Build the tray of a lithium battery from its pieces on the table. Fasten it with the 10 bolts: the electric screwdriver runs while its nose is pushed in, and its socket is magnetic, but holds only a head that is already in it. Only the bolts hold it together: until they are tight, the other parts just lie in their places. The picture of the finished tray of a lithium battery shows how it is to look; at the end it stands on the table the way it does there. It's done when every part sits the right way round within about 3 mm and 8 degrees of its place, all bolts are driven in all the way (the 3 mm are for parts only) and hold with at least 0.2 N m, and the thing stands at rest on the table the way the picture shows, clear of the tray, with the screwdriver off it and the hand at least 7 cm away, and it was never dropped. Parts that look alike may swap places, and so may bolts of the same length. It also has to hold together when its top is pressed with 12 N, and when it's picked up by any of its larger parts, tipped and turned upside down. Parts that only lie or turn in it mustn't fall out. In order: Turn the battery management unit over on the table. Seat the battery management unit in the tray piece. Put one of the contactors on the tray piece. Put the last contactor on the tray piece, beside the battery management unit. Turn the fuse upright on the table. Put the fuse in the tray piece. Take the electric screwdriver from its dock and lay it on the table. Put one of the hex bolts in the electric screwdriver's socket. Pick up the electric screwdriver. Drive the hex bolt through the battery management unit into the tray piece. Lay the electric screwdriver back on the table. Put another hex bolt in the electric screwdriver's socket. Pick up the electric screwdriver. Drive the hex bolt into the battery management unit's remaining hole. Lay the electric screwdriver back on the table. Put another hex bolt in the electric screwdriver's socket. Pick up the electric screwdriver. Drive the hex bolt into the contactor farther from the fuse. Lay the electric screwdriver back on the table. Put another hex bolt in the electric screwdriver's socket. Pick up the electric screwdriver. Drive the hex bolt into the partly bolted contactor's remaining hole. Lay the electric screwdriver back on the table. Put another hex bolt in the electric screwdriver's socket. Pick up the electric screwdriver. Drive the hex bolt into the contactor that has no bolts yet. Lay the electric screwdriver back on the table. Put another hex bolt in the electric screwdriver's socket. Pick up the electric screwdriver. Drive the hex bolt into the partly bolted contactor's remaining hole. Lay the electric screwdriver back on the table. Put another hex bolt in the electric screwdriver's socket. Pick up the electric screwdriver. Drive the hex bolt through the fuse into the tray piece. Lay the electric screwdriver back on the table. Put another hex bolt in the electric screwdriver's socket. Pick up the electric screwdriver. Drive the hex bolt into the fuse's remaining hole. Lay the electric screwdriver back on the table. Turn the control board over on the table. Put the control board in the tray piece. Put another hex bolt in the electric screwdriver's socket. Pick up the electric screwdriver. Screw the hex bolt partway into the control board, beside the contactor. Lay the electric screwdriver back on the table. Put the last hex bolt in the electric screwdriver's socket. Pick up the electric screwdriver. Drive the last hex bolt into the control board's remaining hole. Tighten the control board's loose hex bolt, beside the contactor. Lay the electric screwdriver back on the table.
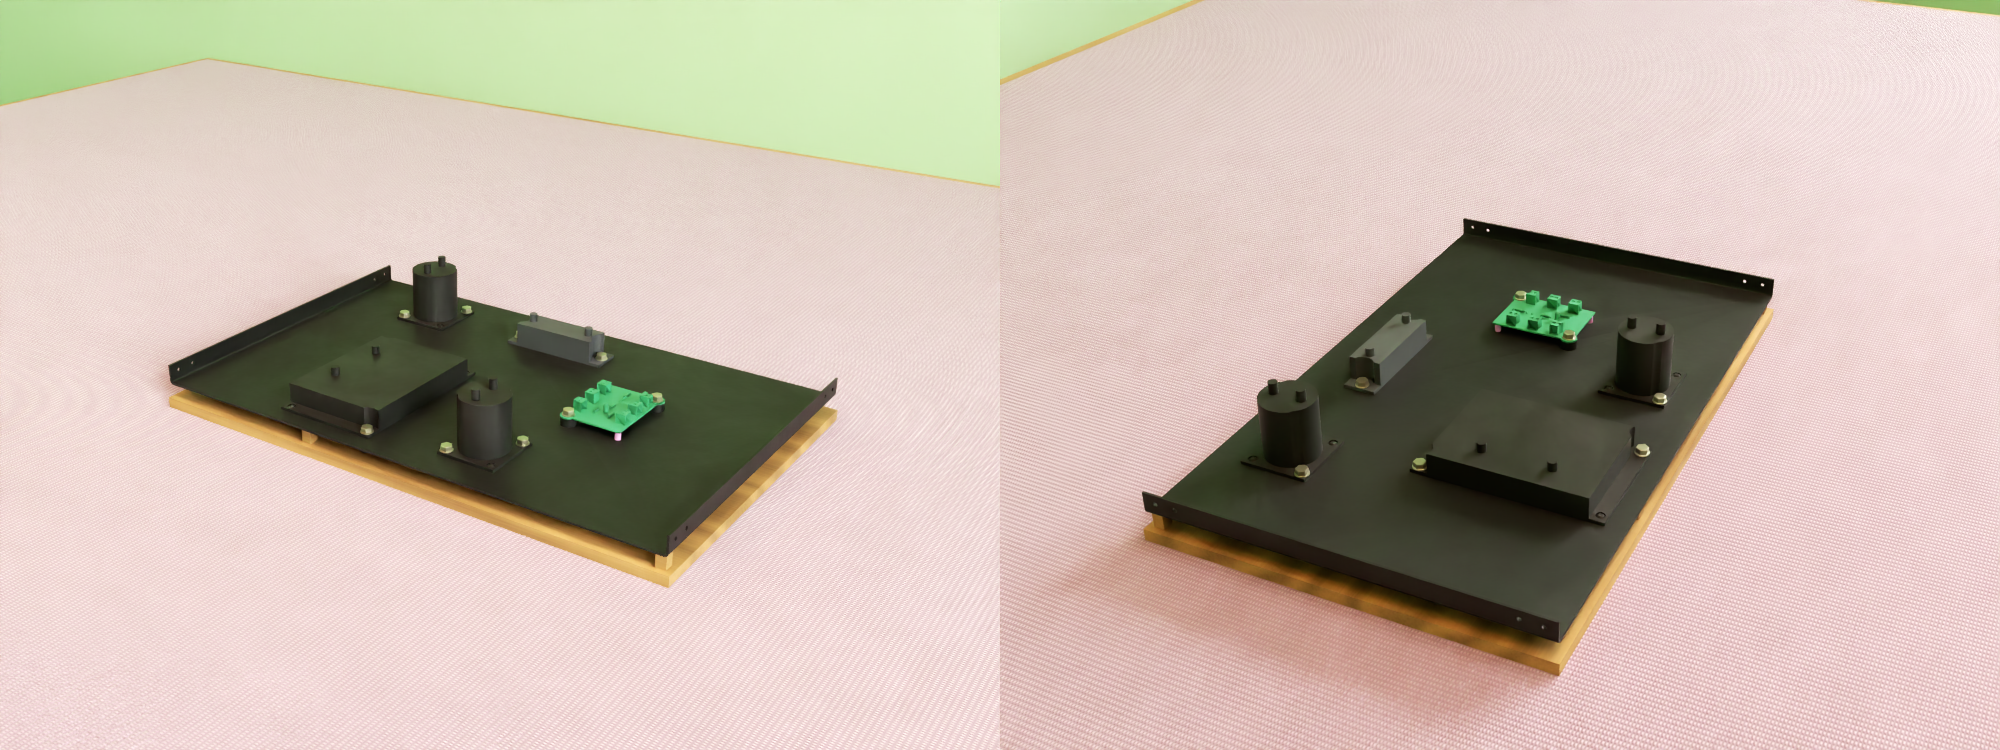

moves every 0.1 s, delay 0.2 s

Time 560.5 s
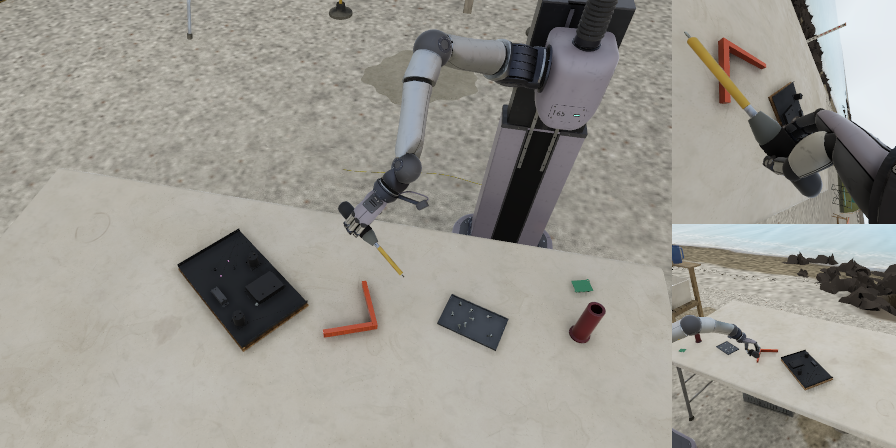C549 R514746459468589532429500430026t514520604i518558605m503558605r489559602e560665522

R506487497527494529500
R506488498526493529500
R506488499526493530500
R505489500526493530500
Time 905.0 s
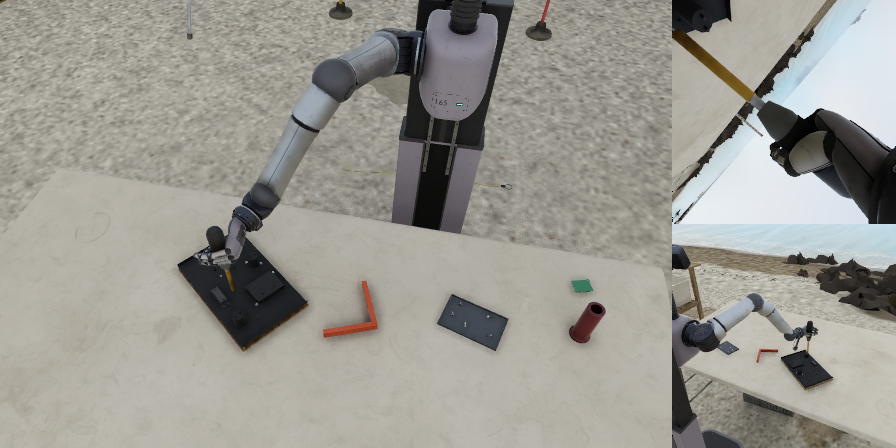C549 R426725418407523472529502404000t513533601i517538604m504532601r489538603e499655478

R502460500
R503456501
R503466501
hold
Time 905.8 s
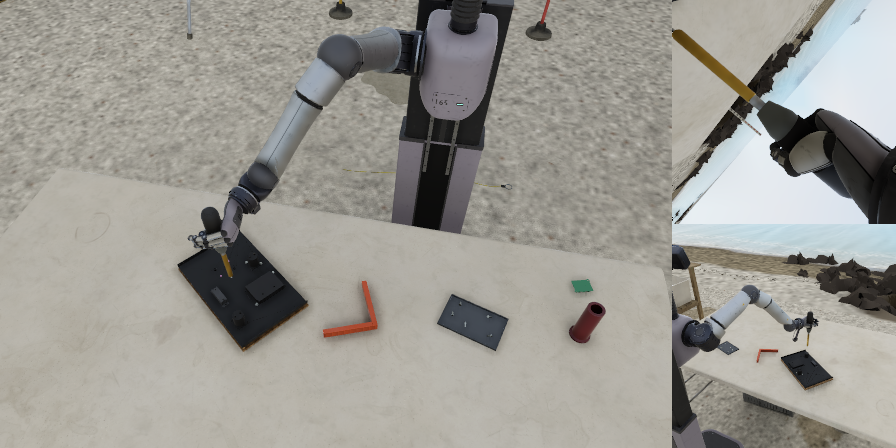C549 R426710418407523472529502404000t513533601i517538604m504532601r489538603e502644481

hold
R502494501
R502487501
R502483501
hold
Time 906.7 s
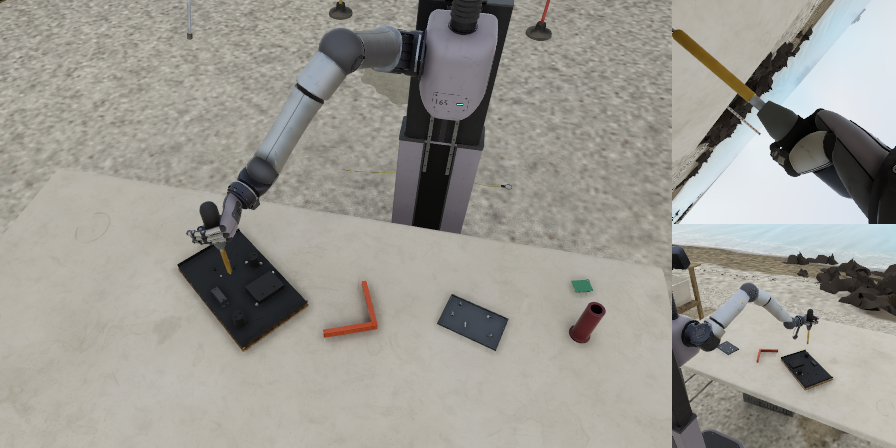C549 R427706418407523472529502404000t513533601i517538604m504532601r489538603e503641482

hold
Re497499502
R502500502
R502505503500501499500e491501505
R503513504500502499500e485504508
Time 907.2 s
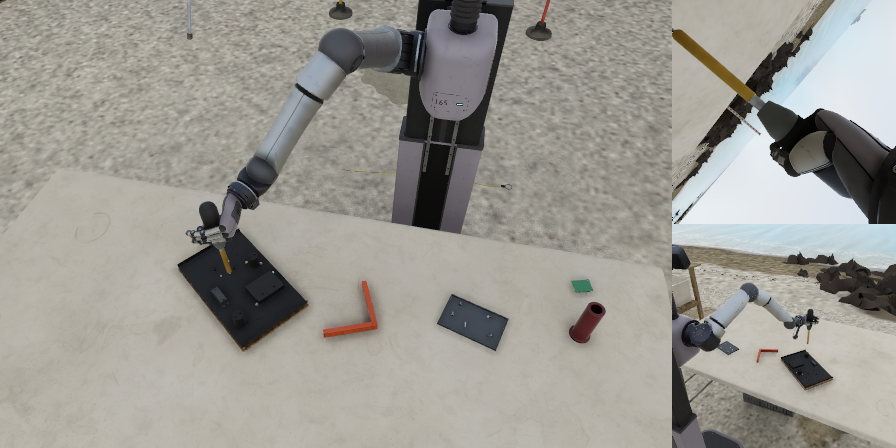C549 R426706418407522472529502404000t513533601i517538604m504532601r489538603e503641483

R505520505e476507512
R508524506500503500500e469511517
R510524504e462513524
R512518502500502500500e458516530
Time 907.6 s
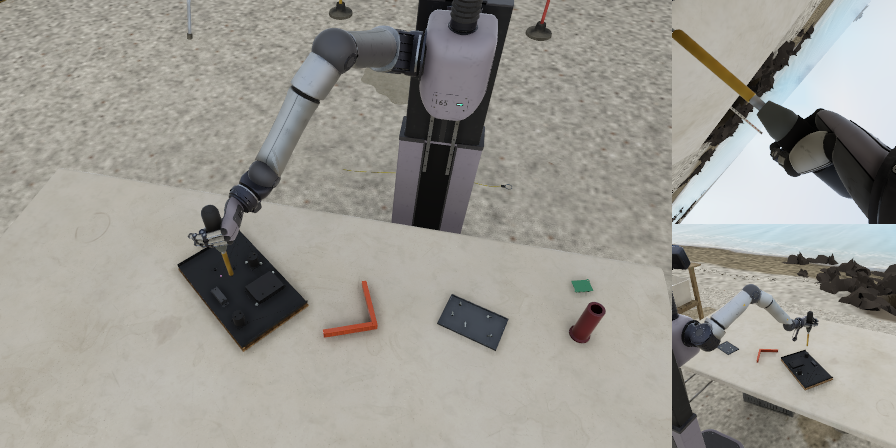C549 R427711419406523474527502404000t513533601i517538604m504532601r489538603e496643486

R511508498500501499500e457518537
R510497496e458520542
R507486494500499499500e461522544
R503479494500497500500e466523543
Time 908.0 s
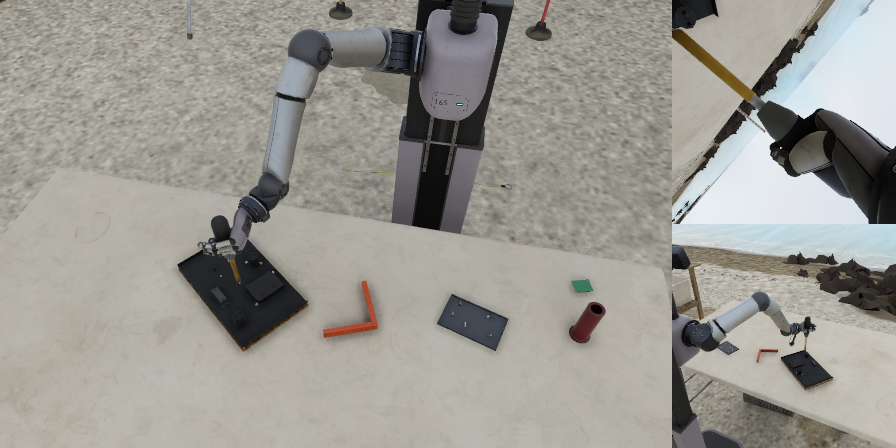C549 R430718420406523477525502403000t513533601i517538604m504532601r489538603e485647494

R498476496500496500500e472524540
R494476498500496500500e478523536
R490476501500497500500e483520530
R489478504e488515524
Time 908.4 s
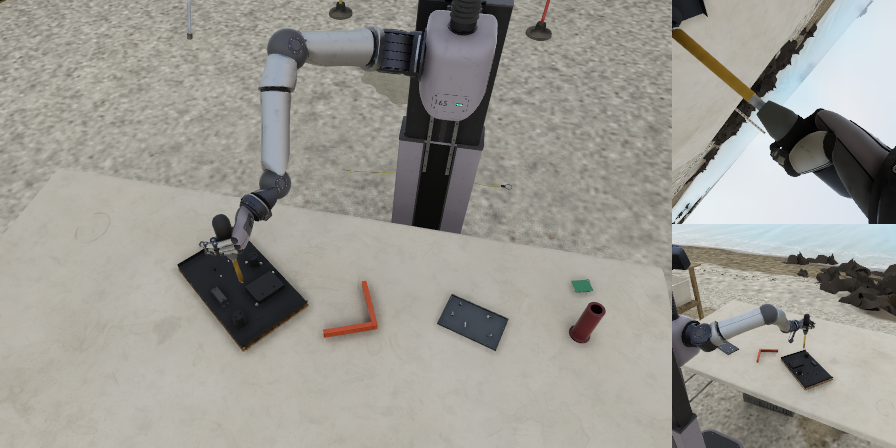C549 R431712417406524475527502404000t513533601i517538604m504532601r489538603e471657511

R491483505
hold
R499494501
hold
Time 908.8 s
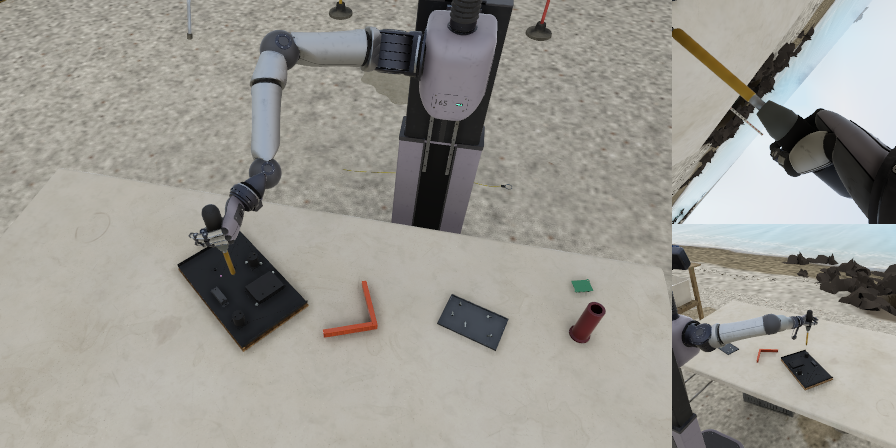C549 R427706418407524473528502404000t513533601i517538604m504532601r489538603e468660518

R502498501500500500500
R502498501
hold
hold
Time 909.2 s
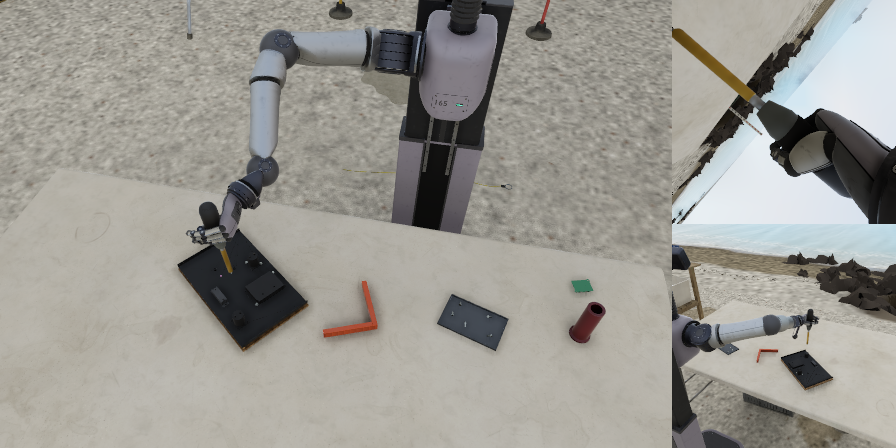C549 R427706418407524473529502404000t513533601i517538604m504532601r489538603e468660518

R502501501
R503508501e499507499
R503512501
R502509501
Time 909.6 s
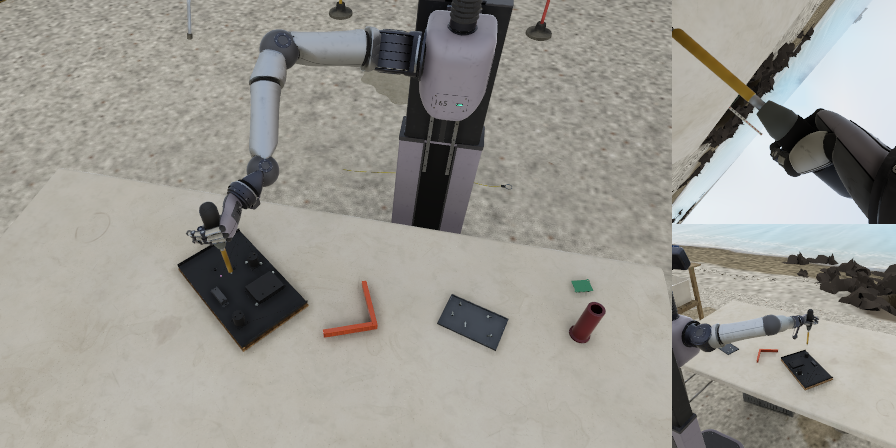C549 R427707418407523473529502404000t513533601i517538604m504532601r489538603e468661518

hold
hold
hold
hold
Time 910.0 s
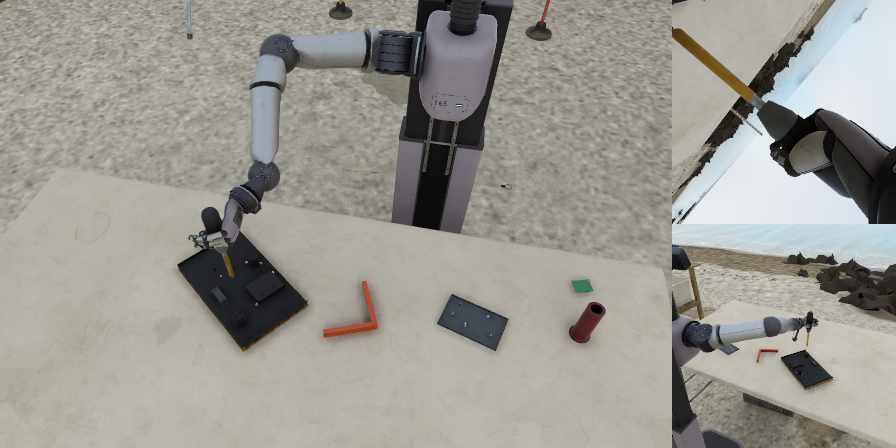C549 R427710418407523473529502404000t513533601i517538604m504532601r489538603e468662517

hold
R501501501
R502513501
R502527500
R501538500
R500539500
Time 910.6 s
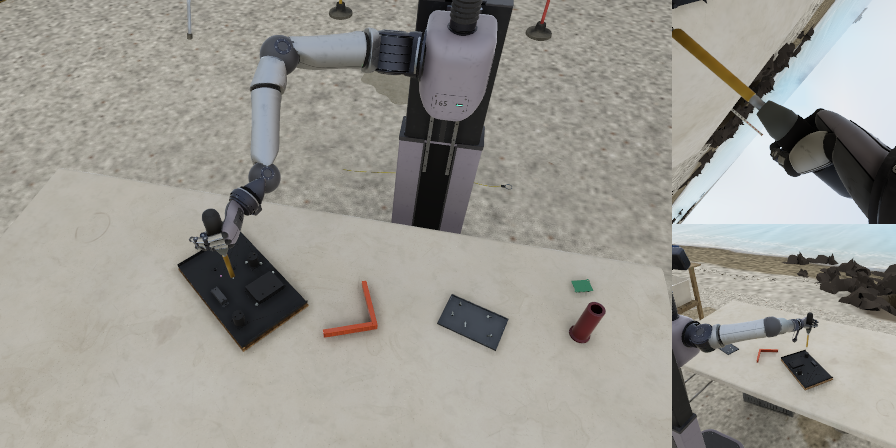C549 R427712418407524473529502404000t513533601i517538604m504532601r489538603e468663517

R501527501
hold
R502502502
hold
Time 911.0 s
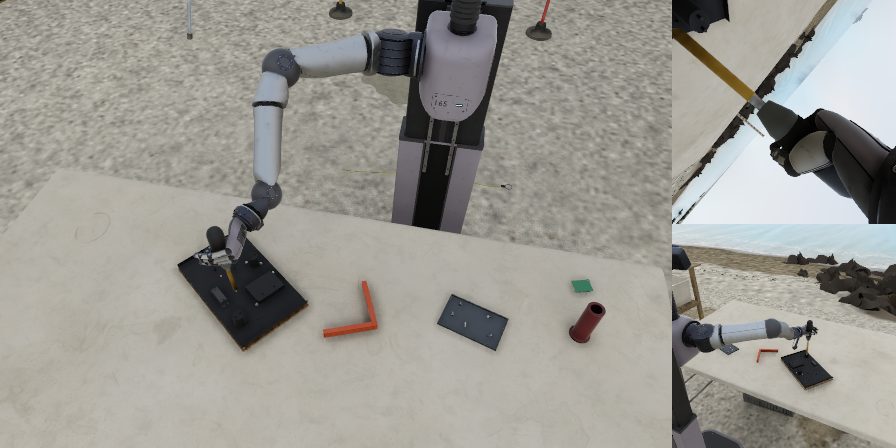C549 R426725418407523473529502404000t513533601i517538604m504532601r489538603e469668511

hold
hold
hold
hold
hold
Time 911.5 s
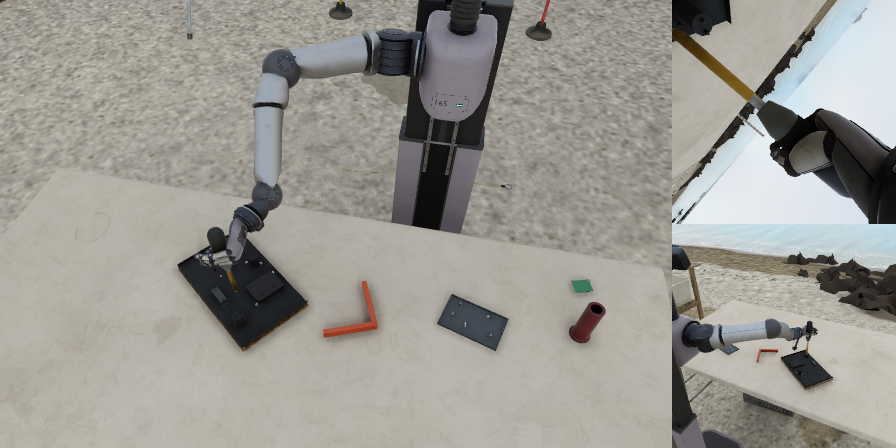C549 R426725418407523473529502404000t513533601i517538604m504532601r489538603e469669511

hold
hold
hold
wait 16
R498499493499500500500
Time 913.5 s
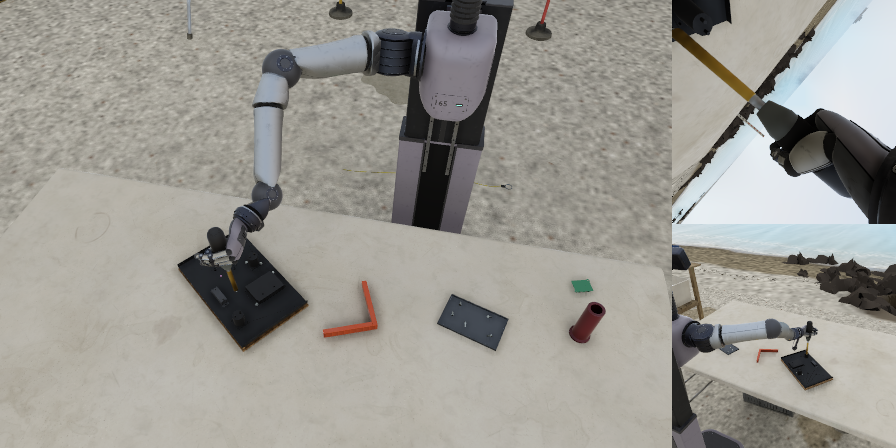C549 R427725418407523473529502404000t513533601i517538604m504532601r489538603e469669511

R493500482498500501500
R490503475498499501500
R490507474498499501500
R493512480
R496516487498500500500
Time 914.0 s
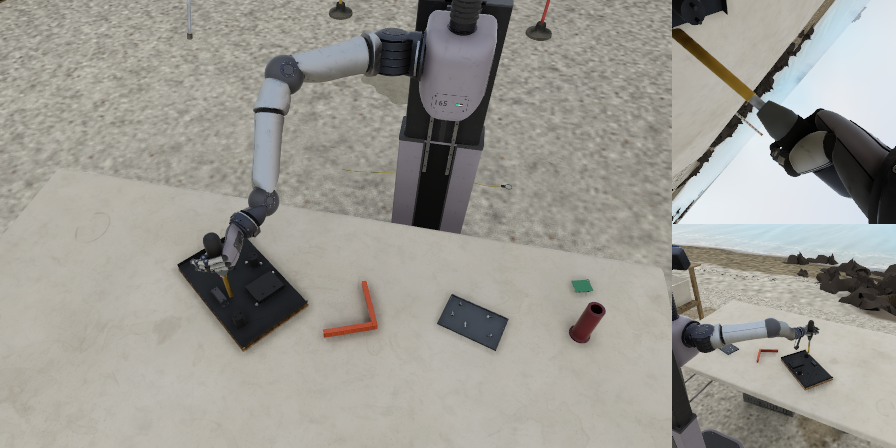C549 R424726412406521472529501404000t513533601i517538604m504532601r489538603e473672504

R499520494499500500500
R500523499
R501519501
hold
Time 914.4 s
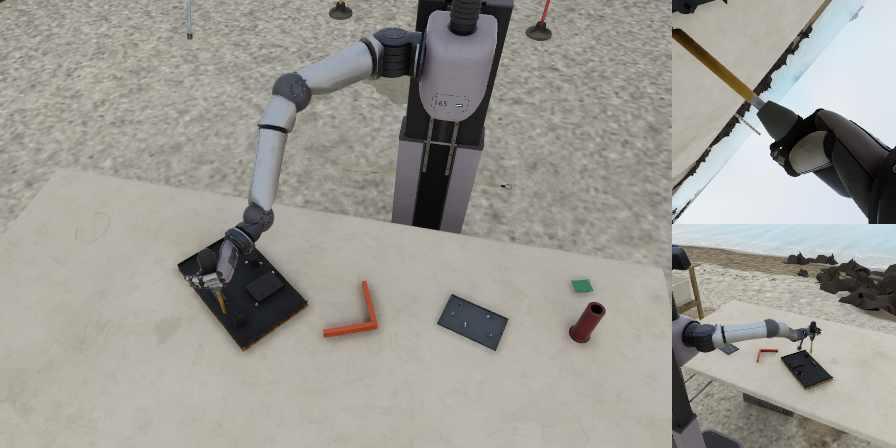C549 R421732407406520471529499404000t513533601i517538604m504532601r489538603e476678498

hold
R502499501
hold
hold
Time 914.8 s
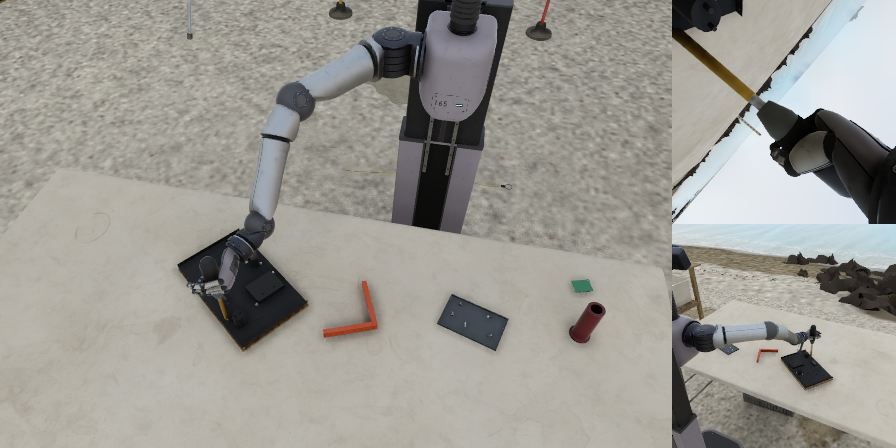C549 R421737407406520471529499404000t513533601i517538604m504532601r489538603e477681497

hold
hold
R501499501
R501501501
R501503500
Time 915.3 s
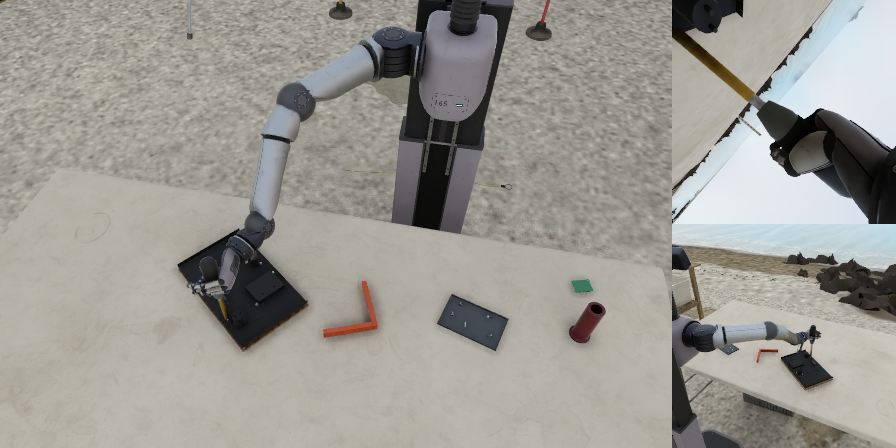C549 R421737407406520471529499404000t513533601i517538604m504532601r489538603e477681496

R501502500e501507501
hold
hold
hold
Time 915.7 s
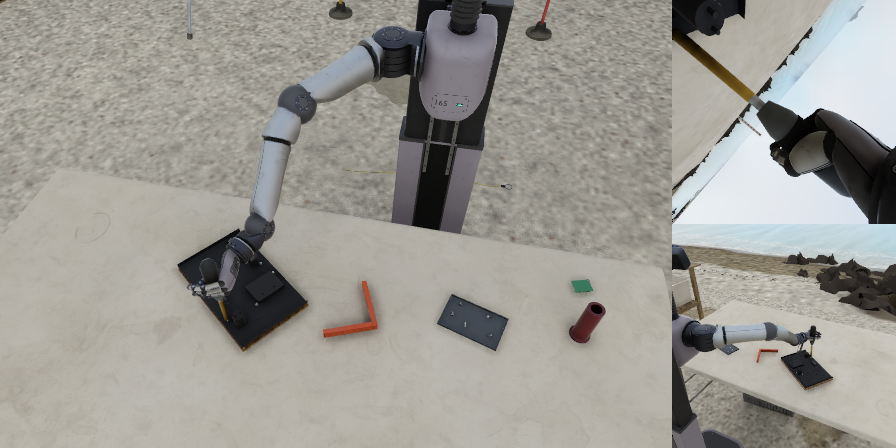C549 R421738407406520471529499404000t513533601i517538603m504532601r489538603e478683496

hold
hold
R501498501
hold
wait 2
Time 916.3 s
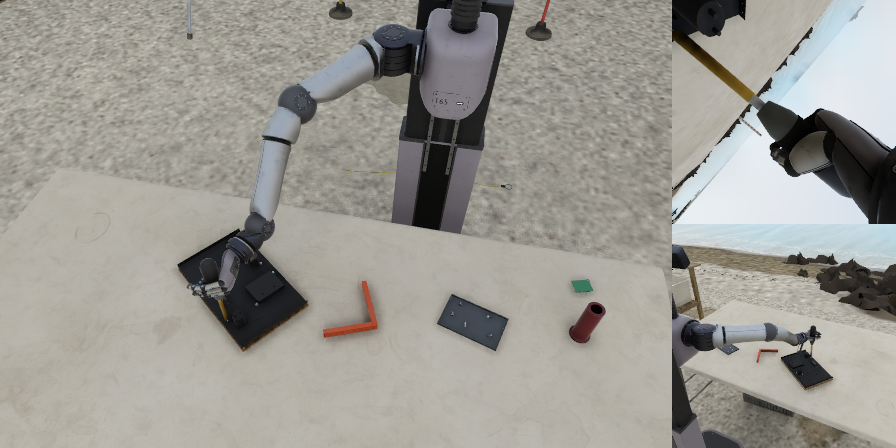C549 R421738407406521471529499404000t513533601i517538603m504532601r489538603e478683497

hold
hold
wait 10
R502497501
R504495502500500501500
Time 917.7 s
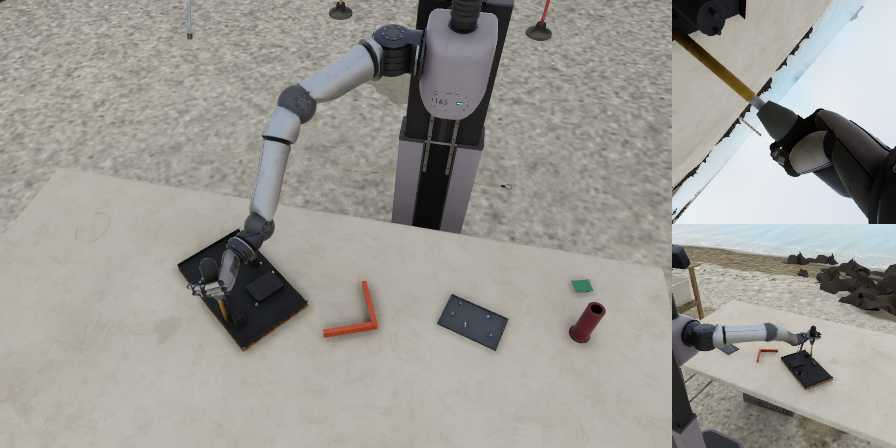C549 R421738407406520471529499404000t513533601i517538603m504532601r489538603e478683497

R505493503
R504493503499500501500
R503495502
hold
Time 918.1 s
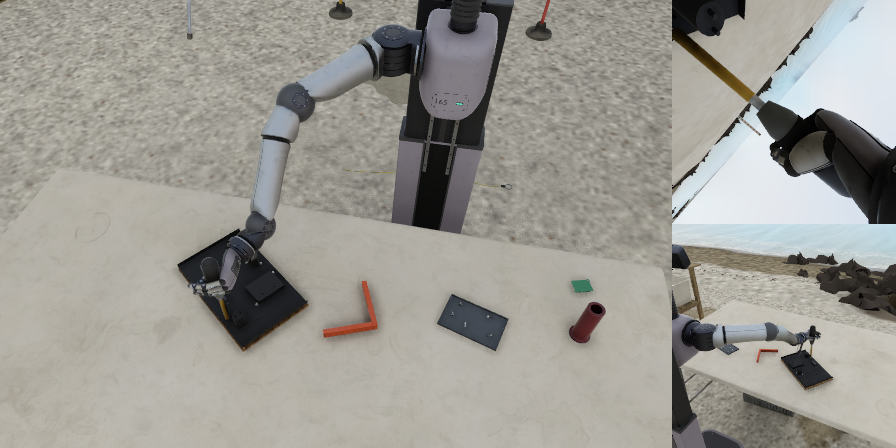C549 R422737408406519471529499404000t513533601i517538603m504532601r489538603e477681498

Ri497474483
hold
Rt503518493
Rt502517494
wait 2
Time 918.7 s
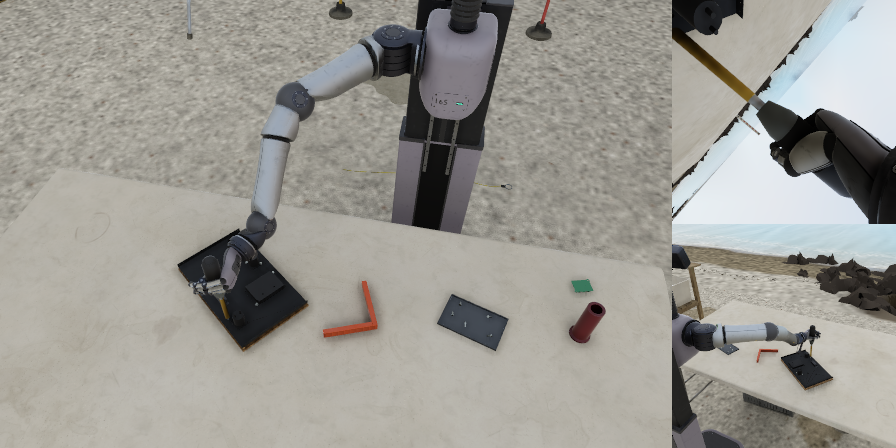C549 R422737408406519471529499404000t513534601i517539604m504532601r489538603e477681498

hold
hold
hold
hold
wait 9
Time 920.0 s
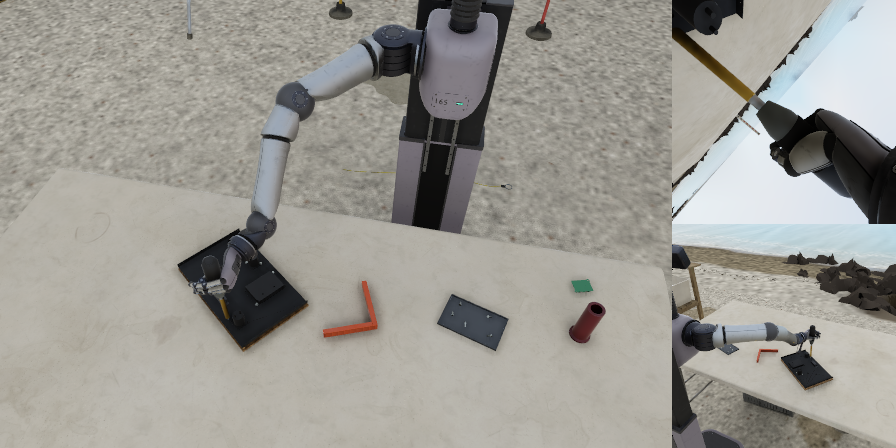C549 R422737408406519471529499404000t513533601i517539604m504532601r489538603e477681498

hold
hold
hold
hold
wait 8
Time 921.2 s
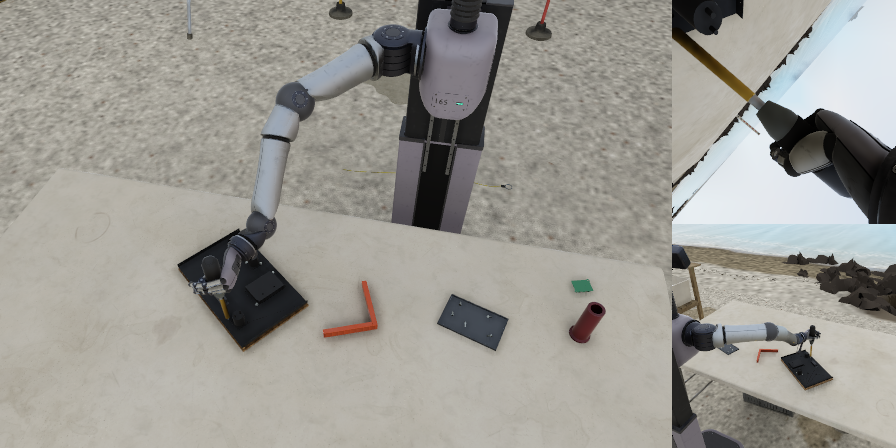C549 R422737408406519471529499404000t513533601i517539604m504532601r489538603e477681498

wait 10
Rt502518493
hold
hold
hold
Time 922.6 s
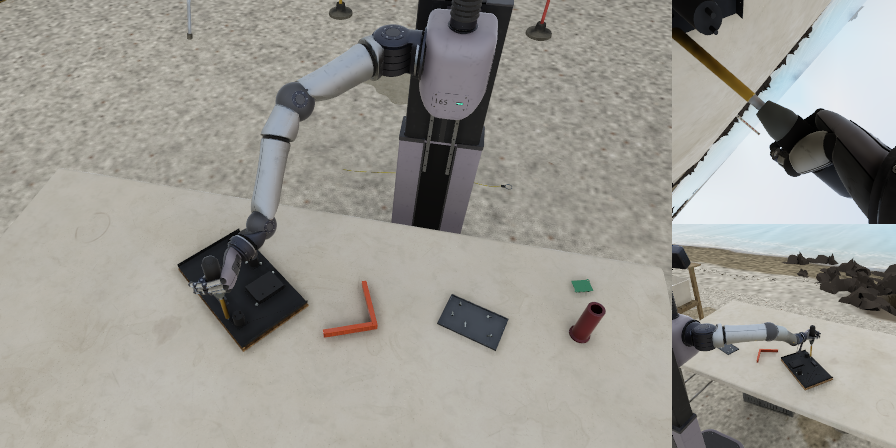C549 R422737408406519471529499404000t513534601i517539604m504532601r489538603e477681498

hold
hold
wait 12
R503498500
R506498499
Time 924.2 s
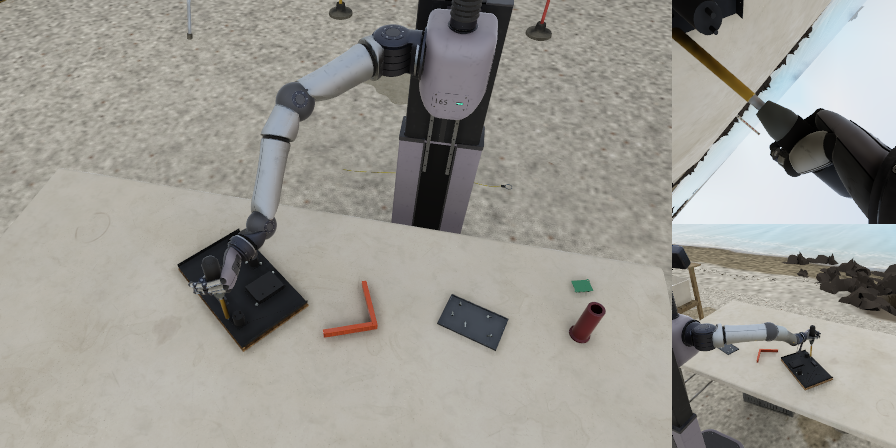C549 R422737408406519471529499404000t513534601i517539604m504532601r489538603e477681498

R508498499
R508498499
R506498500
hold
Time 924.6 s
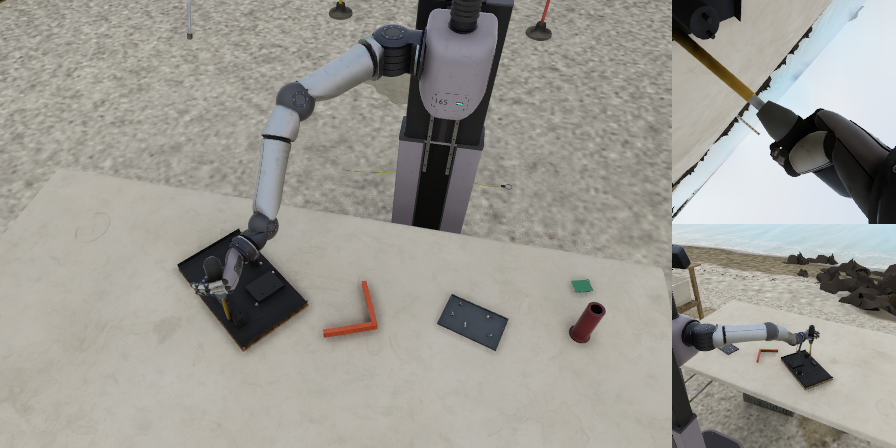C549 R424737407406519471529499404000t513534601i517539604m504532601r489538603e477681497

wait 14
R501498500
R501499500
R502500500
R502500501
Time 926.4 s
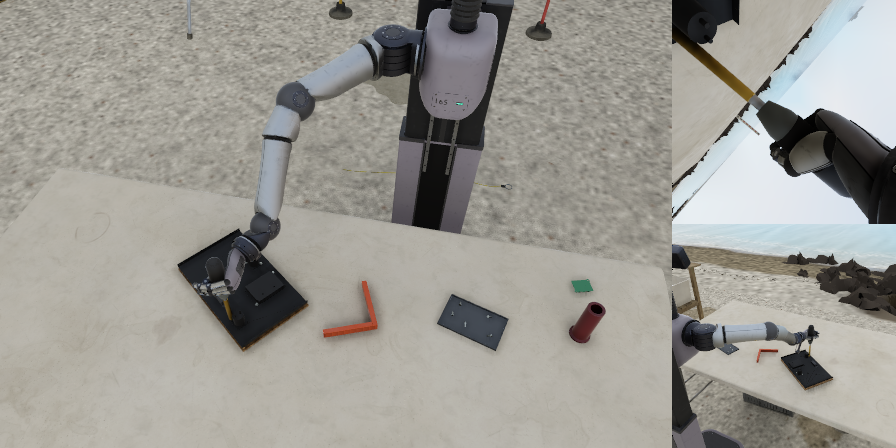C549 R424737407406519471529499404000t513533601i517538604m504532601r489538603e477681497

hold
hold
hold
hold
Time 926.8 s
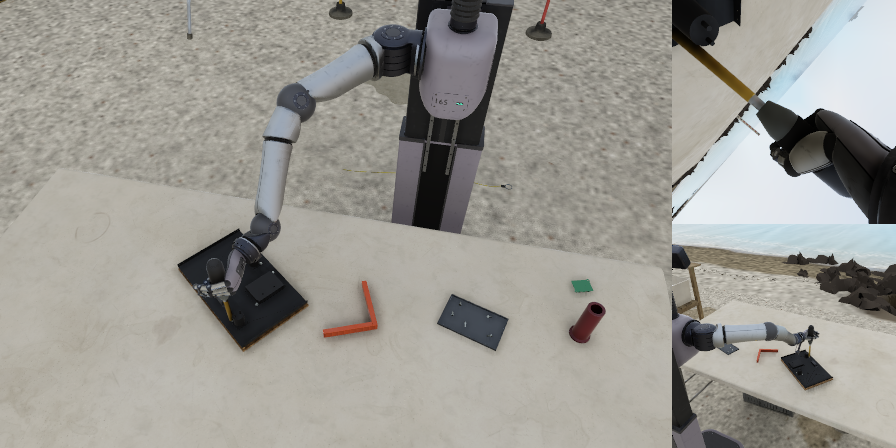C549 R425738407406519471529499404000t513533601i517538604m504532601r489538603e477682497

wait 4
R501498501
R501501501
R502503501
R502505501
R502506501
R501507501
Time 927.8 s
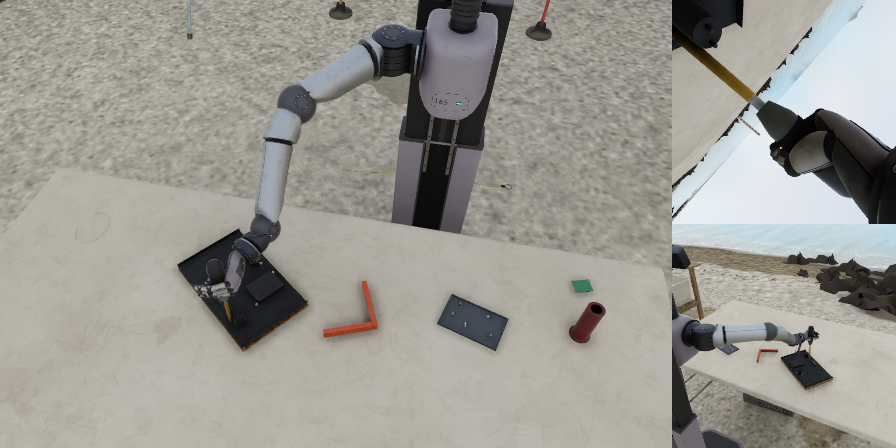C549 R424739407406519471529499404000t513534601i517538604m504532601r489538603e478682496

R501506501
hold
hold
hold
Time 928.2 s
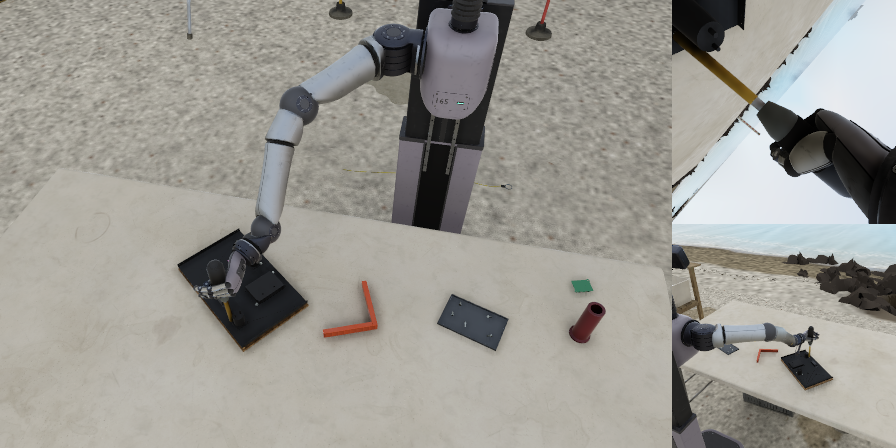C549 R425740407406519471529498404000t513534601i517538604m504532601r489538603e478683496

hold
R501504501
hold
hold
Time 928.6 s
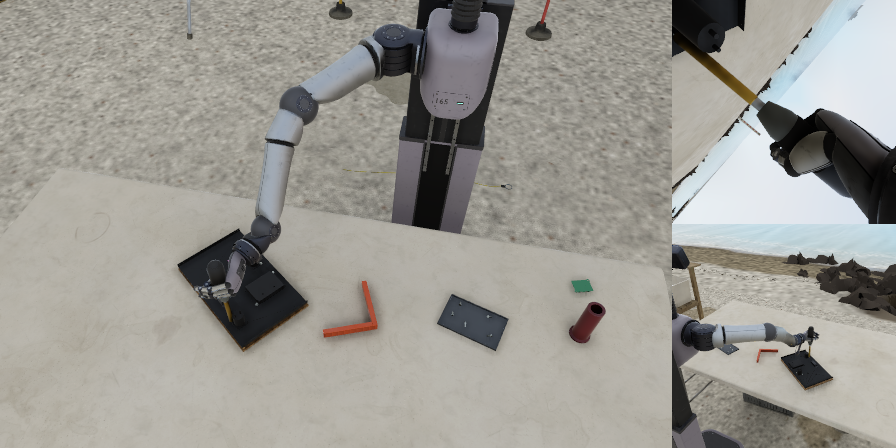C549 R424740407406519471529498404000t513534601i517538604m504532601r489538603e478683496

R502504500
R502505500
hold
R501504501
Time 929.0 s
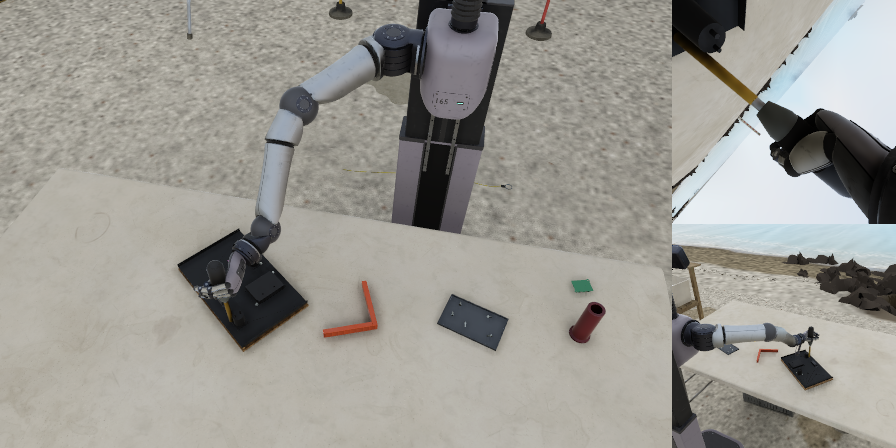C549 R425740407406519471529498404000t513534601i517538604m504532601r489538603e479684496

hold
R501504501
hold
hold
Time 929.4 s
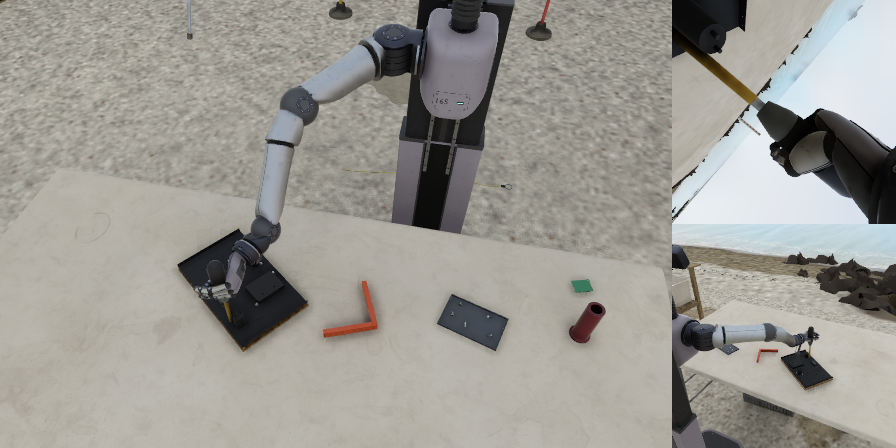C549 R424740407406520471529498404000t513534601i517538604m504532601r489538603e479684496

R502505501
hold
hold
hold
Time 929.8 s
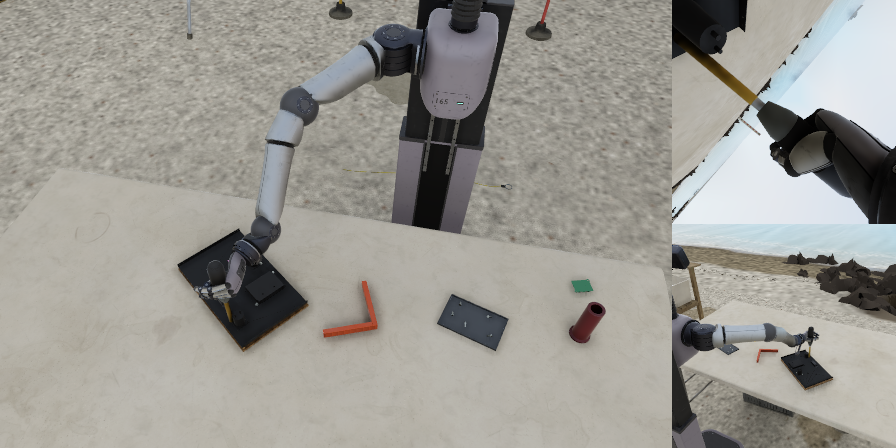C549 R425740407406519471529498404000t513534601i517538604m504532601r489538603e479684496

hold
R501505500
hold
hold
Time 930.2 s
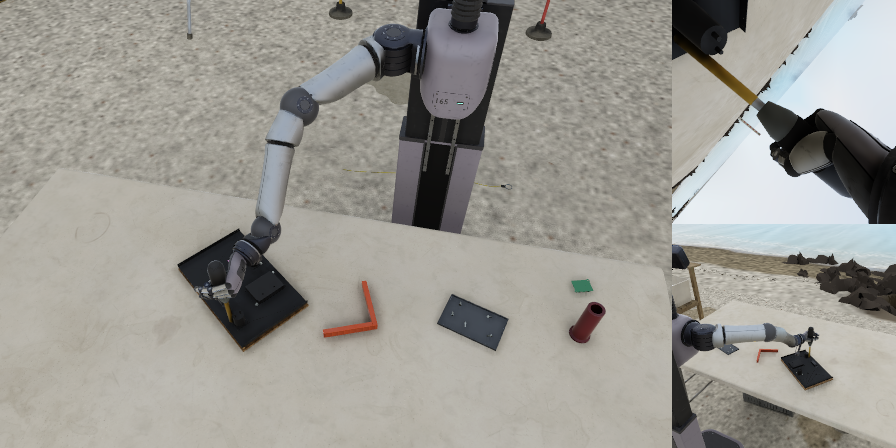C549 R425740407406519471529498404000t513534601i517538604m504532601r489538603e479684495

hold
hold
hold
R502505501
